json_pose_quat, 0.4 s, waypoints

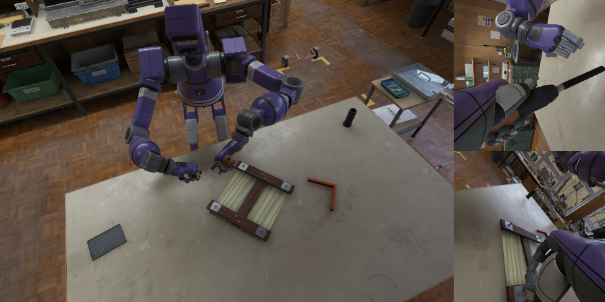R 556 -57 157, 21 20 -96, -27 95 14, 0, tips 18 40 106, 19 52 108, 7 44 64, -11 43 57. L 654 85 304, 73 4 -68, -10 99 -5, 0, tips 65 -96 79, 21 -30 73, 5 -26 65, -11 -25 60. Base. Camera 1161 64 1119, -61 3 -79, 11 99 -5
{"right": {"position": [0.556, -0.057, 0.157], "rotation": [0.121, -0.129, 0.980, 0.087], "gripper": 0.000, "thumb": [0.018, 0.040, 0.106], "index": [0.019, 0.052, 0.108], "middle": [0.007, 0.044, 0.064], "ring": [-0.011, 0.043, 0.057]}, "left": {"position": [0.654, 0.085, 0.304], "rotation": [0.399, -0.056, 0.915, -0.002], "gripper": 0.000, "thumb": [0.065, -0.096, 0.079], "index": [0.021, -0.030, 0.073], "middle": [0.005, -0.026, 0.065], "ring": [-0.011, -0.025, 0.060]}, "base": [0.000, 0.000, 0.000]}

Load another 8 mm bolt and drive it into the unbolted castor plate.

{"right": {"position": [0.546, -0.052, 0.161], "rotation": [0.212, -0.202, 0.939, 0.179], "thumb": [0.018, 0.043, 0.104], "index": [0.020, 0.049, 0.106]}, "left": {"position": [0.675, 0.024, 0.302], "rotation": [0.349, -0.005, 0.935, -0.065], "thumb": [0.064, -0.096, 0.080], "index": [0.021, -0.030, 0.069], "middle": [0.006, -0.029, 0.061], "ring": [-0.011, -0.028, 0.055]}}
